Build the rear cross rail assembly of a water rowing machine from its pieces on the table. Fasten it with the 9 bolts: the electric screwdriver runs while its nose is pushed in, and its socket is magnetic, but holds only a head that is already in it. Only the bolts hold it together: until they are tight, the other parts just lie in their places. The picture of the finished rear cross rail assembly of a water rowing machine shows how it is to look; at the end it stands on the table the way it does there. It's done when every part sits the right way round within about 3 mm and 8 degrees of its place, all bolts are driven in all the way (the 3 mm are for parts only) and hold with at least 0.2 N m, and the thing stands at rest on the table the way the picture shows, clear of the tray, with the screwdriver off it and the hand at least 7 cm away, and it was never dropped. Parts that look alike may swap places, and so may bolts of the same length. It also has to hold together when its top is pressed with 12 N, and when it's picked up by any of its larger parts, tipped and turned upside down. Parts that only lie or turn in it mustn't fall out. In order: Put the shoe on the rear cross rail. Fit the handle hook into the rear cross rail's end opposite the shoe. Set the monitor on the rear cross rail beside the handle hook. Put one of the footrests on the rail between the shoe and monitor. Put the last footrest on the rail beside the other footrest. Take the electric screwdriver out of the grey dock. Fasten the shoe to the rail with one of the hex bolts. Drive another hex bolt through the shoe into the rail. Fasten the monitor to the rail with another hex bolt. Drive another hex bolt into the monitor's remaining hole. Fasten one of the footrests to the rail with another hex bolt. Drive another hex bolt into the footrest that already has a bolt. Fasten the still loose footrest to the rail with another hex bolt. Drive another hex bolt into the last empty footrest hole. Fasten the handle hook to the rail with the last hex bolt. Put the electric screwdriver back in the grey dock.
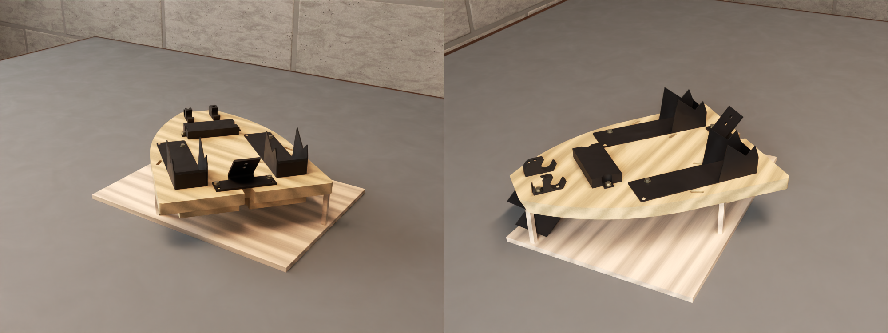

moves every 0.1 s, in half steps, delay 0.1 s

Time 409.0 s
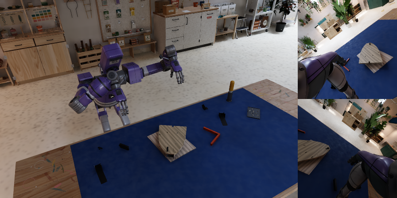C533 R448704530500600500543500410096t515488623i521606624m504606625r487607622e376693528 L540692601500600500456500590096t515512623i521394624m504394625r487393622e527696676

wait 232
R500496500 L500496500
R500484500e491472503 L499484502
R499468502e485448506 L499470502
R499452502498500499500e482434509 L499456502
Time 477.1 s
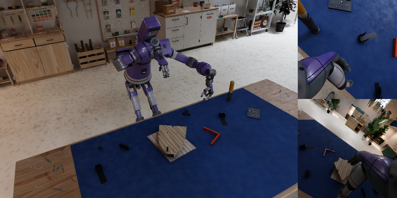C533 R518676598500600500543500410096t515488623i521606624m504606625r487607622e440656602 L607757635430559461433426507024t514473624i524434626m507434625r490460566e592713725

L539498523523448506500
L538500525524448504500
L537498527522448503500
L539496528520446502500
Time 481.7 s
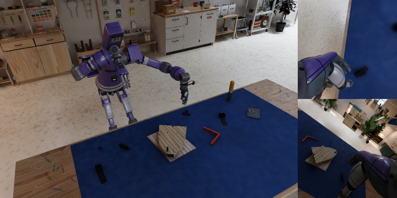C533 R451676567500600500543500410096t515488623i521606624m504606625r487607622e373656571 L561757616475576439470435430024t514473624i524434626m507434625r490460566e527709692

hold
hold
hold
hold
hold
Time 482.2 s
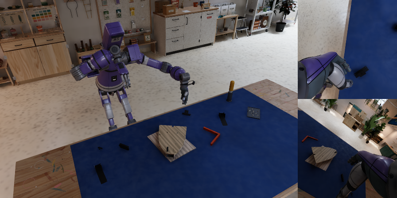C533 R451676567500600500543500410096t515488623i521606624m504606625r487607622e373656571 L561757616475576439470434430024t514473624i524434626m507434625r490460566e527709692

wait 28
L506506496
L516518489
L525532481500498500500
L530542478
L525542476
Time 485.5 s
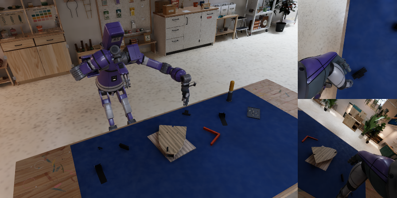C533 R451676567500600500543500410096t515488623i521606624m504606625r487607622e373656571 L564760614475576439471434430024t514473624i524434626m507434625r490460566e527710688

L514536477
L502528480
L495524482
L494520485
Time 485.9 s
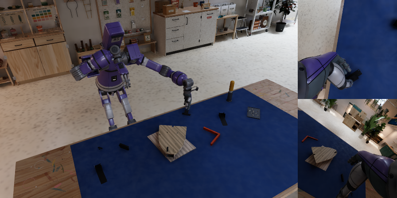C533 R451676567500600500543500410096t515488623i521606624m504606625r487607622e373656571 L567768610475576439471434430024t514473624i524434626m507434625r490460566e525713680

L497514491
L496510494
hold
L500502500
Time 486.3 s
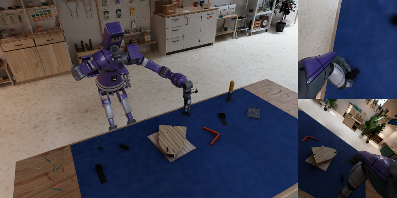C533 R451676567500600500543500410096t515488623i521606624m504606625r487607622e373656571 L566771607475576439471434430024t514473624i524434626m507434625r490460566e524714678

hold
hold
Lt501496500i500505500m500504500
Lt501495500i500506500m500505500
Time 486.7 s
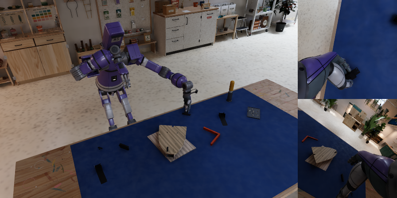C533 R451676567500600500543500410096t515488623i521606624m504606625r487607622e373656571 L566771607475576439471435430024t514473624i524434626m507434625r490460566e524714678

Lt500495500i500506500
Lt500496500i500506500m500505500
Lt500496500i500506500m500505500
Lt500496500i500507500m500505500
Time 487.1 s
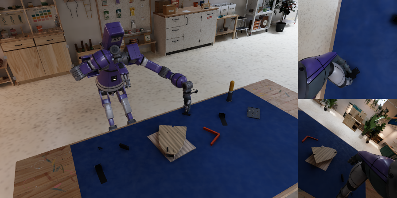C533 R451676567500600500543500410096t515488623i521606624m504606625r487607622e373656571 L566771607475576439471435430011t515467624i524442626m507440625r490460566e524714678

Lt500496500i499507499m500505500
Lt500496500m500505500
Lt500495500m500505500
Lt500496499m499501499
